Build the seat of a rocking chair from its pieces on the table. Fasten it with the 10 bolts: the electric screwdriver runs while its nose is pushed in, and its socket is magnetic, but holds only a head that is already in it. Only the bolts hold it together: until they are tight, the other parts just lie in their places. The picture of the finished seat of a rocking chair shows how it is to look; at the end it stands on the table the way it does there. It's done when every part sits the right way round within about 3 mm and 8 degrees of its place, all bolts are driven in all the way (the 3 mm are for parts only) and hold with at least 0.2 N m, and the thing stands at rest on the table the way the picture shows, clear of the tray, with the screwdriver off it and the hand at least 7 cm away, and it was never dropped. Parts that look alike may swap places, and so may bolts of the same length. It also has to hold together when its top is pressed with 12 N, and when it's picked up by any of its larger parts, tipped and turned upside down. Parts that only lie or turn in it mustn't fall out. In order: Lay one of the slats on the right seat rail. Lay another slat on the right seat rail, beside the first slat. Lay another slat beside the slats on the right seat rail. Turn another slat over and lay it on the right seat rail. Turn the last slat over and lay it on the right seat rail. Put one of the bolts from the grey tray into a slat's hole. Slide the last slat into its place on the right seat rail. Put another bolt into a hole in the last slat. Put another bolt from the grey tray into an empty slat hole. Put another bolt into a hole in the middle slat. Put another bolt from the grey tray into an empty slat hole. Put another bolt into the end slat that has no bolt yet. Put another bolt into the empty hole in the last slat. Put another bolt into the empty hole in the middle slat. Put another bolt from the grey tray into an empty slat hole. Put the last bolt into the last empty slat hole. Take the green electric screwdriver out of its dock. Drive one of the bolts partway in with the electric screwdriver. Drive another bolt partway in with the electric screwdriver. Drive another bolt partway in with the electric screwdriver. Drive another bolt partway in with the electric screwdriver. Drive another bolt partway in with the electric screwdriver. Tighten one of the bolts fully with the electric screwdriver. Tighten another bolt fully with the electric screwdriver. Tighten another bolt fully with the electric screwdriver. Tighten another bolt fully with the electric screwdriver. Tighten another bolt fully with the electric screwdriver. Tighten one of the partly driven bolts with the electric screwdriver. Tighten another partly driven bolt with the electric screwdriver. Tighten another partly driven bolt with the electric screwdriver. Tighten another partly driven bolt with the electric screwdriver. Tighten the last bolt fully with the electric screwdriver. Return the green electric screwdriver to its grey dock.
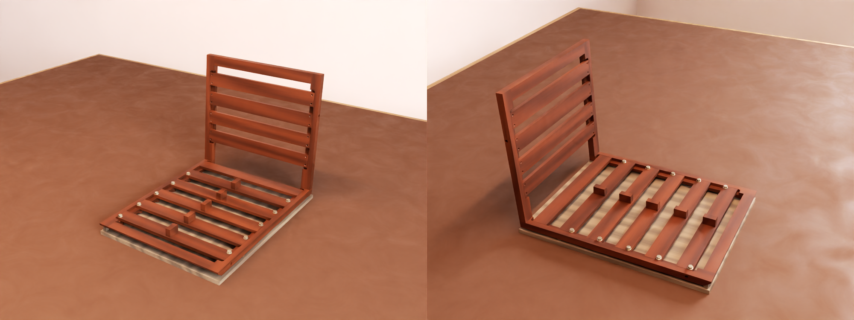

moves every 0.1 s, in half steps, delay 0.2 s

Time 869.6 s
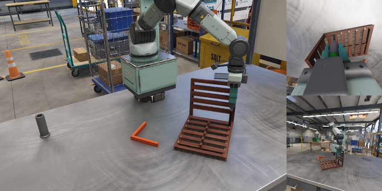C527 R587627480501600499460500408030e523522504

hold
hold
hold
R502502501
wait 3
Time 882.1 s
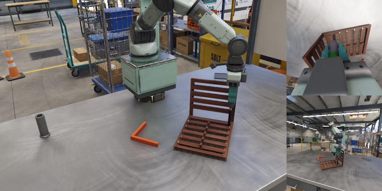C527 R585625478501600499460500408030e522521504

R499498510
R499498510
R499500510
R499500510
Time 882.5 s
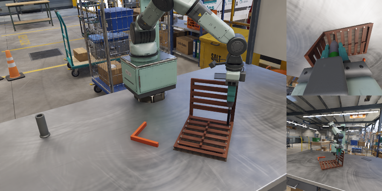C527 R585625481501600499460500408030e521520505

R501500511
R501500511
R499504510
R499506510
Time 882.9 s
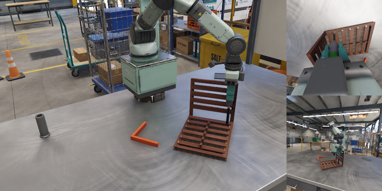C527 R585625483501600499460500408030e521519505

R502506507
R503508503
R501510503
R500508500
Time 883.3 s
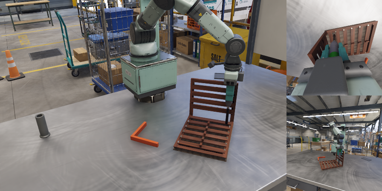C527 R585627485501600499460500408030e522519506

R498504499
R498504499
hold
R500502500
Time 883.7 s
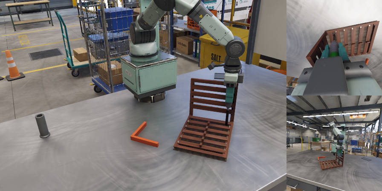C527 R585629485501600499460500408030e523520505

R501500498
R499500496
hold
R497498497
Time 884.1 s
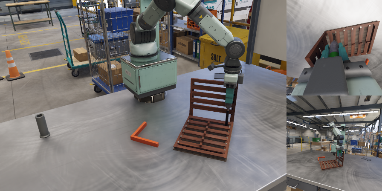C527 R585629484501600499460500408030e523520505

hold
hold
R501498498
hold
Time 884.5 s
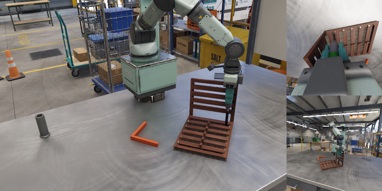C527 R584629484501600499460500409030e522520505

hold
hold
hold
hold
hold
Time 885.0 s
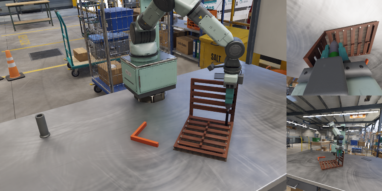C527 R584629484501600500460500408030e522521505

hold
hold
hold
hold
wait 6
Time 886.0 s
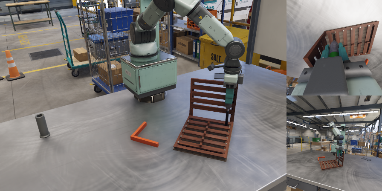C527 R584629484501600500460500408030e522521505

hold
hold
hold
hold
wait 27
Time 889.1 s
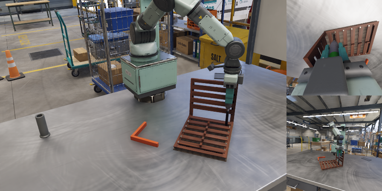C527 R584629484501600500460500408030e522521505

hold
hold
hold
hold
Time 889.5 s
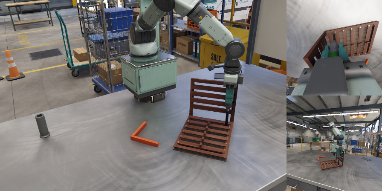C527 R584629484501600500460500408030e522521505

hold
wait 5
R498500499
R499498497
R499498497
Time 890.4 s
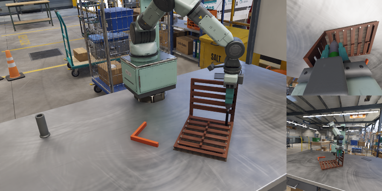C527 R584629484501600500460500408030e522521505

hold
hold
hold
hold
hold
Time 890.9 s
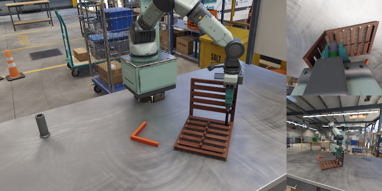C527 R584629484502600500460501408030e522521504

hold
hold
hold
hold
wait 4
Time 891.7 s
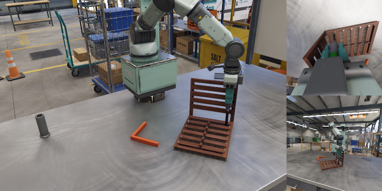C527 R584629484502600500460501408030e522521504

hold
hold
hold
hold
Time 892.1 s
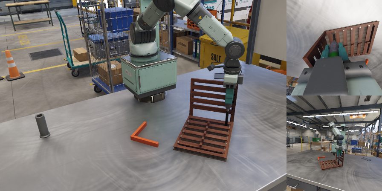C527 R584629483502600500460501408030e522521504

hold
hold
hold
hold
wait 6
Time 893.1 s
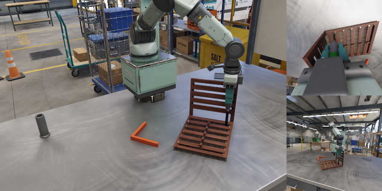C527 R584629483502600500460501408030e522521504

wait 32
R501498503
R503496505
R502494507
R501492504
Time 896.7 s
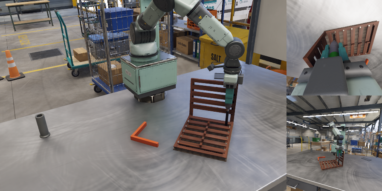C527 R584629484501600499460500409030e522521505

R501490503
R501486498
R501484496
R500484494500504500500
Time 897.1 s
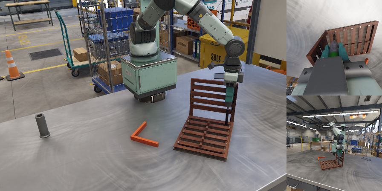C527 R585628485501600499460500408030e522519506

R500488494500514500500
R499494496500524500500
R501496496500532500500
R501498496500540500500
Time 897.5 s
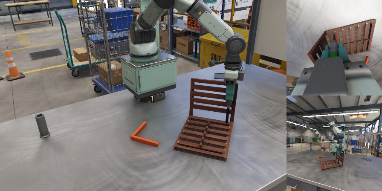C527 R585625483501600499453500412030e522518506

R501498496500548500500
R501498496500554500500e510496508
R500498494500560500500
R500500494500566500500
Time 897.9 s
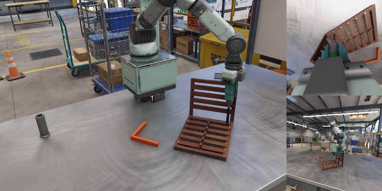C527 R585625483501600499428500431030e524517508

R500498494500570500500
R500498494500576500500
R501498492500576500500
R500500494500578500500
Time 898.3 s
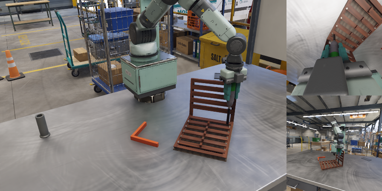C527 R585625481500600499403499476030e528515511

R500500494500578500500e517498512
R500498494500580500500
R500496494500578500500
R500496494498574499500
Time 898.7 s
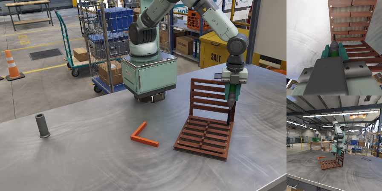C527 R585625480499600499406499535030e532514514

R500498494500570500500
R500500494500564500500
R502500494500560500500
R501498496500554500500e511502506
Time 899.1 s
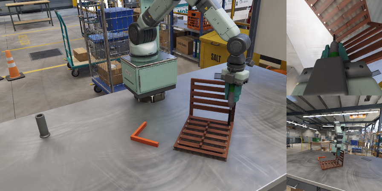C527 R585625478499600500439499579030e536514518

R499498496500546500500
R501498498500542500500
R501498498500534500500
R501500498500522500500
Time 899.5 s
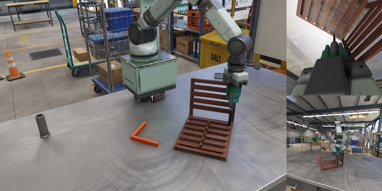C527 R585625477499600500475499597030e539514519

R501500498500512500500
R500498500
hold
hold
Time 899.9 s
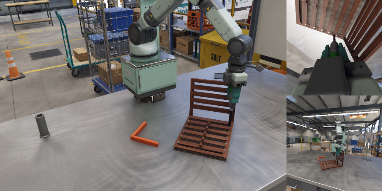C527 R585625477498600500489499599030e540514520

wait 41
R503498505497500501500
R506498508
R506498508497500503500
R504500508
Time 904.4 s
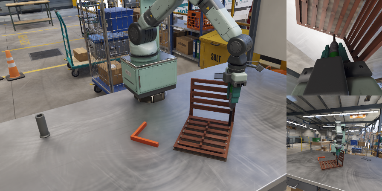C527 R585625477498600500489500599030e541514521

R506500508497500501500
R506500506497500503500
R508500509497500503500
R507500511497500503500
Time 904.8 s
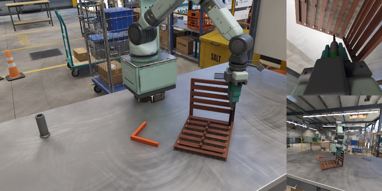C527 R586625479497600498489502599030e542514523

R503500509
R506500508497500501500
R506500506495500503500
R505502504
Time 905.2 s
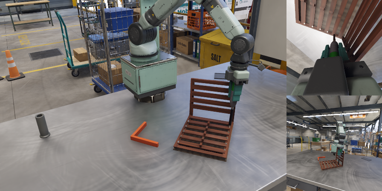C527 R588625481494600496489504599030e545514525

R503504503
R500504500
hold
R498502499
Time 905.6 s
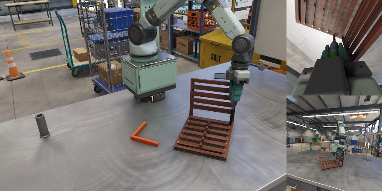C527 R589626482493600494489506599030e547514527

hold
R500502500
hold
hold
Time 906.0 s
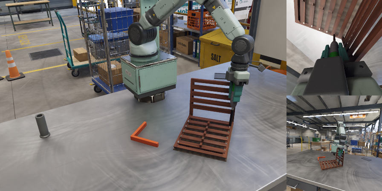C527 R589627482493600494489506599030e547514526

R500502500
hold
hold
hold
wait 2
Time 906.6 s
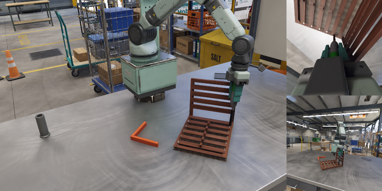C527 R589627482493600494489505599030e547514527

hold
hold
hold
hold
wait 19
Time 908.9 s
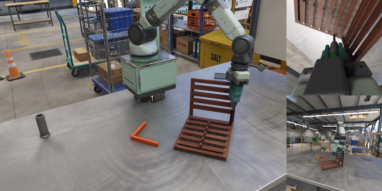C527 R589627482493600494489505599030e547514526

hold
hold
hold
hold
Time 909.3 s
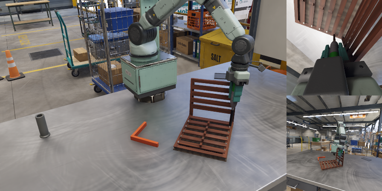C527 R589627482493600494489505599030e547514526

hold
hold
hold
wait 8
R500502500500494500500
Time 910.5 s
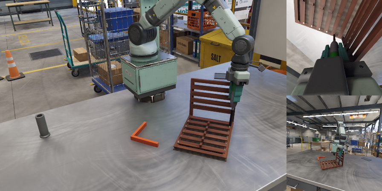C527 R589627482493600494489505599030e547514526

R500502500502480501500
R500502500502468501500
R500502500502464501500
R502502501501462503500
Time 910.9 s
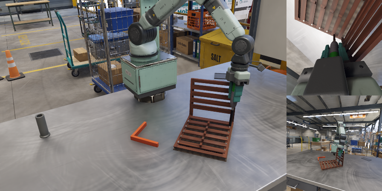C527 R588627482493600494479504598030e546514526

R503502499501462503500e488502486
R501502498502464501500
R501502498502464501500
R503502499502462501500
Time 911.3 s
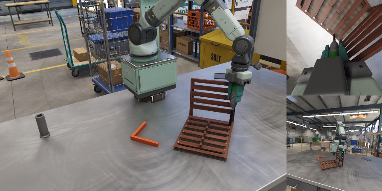C527 R589627482493600494453502588030e545515524

R501500498500464500500
R501500498500466500500
R502502501499464502500
R502502501501462503500
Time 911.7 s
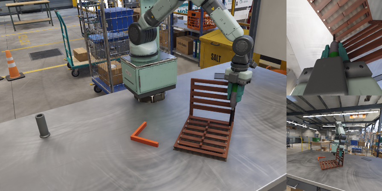C527 R589627482494600493431500572030e542515522

R500500500502464501500
R499500497502464501500
R500500500502464501500
R500500500501464503500
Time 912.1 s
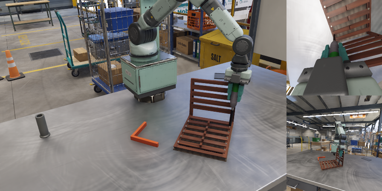C527 R589627482494600493414498550030e541515520

R502500501501466503500
R502500501501464503500
R500500500502464501500
R500500500502464501500e484504484
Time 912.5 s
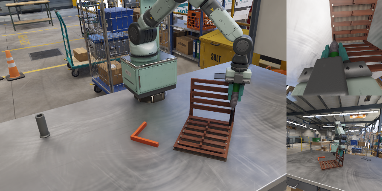C527 R589627482494600493403496525030e539515518

R501500498502464501500
R501500498502464501500
R501500498501464503500
R502500501501464503500
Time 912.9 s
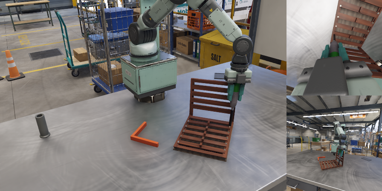C527 R589627482495600493400494498030e537516516

R500500500502464501500
R500500500502464501500
R500500500501466503500
R500500500501464503500
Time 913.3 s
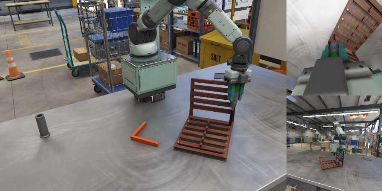C527 R589627482495600493405493471030e535517514

R500500500502464501500
R500500500501464503500
R500500500501464503500
R502498501502464501500
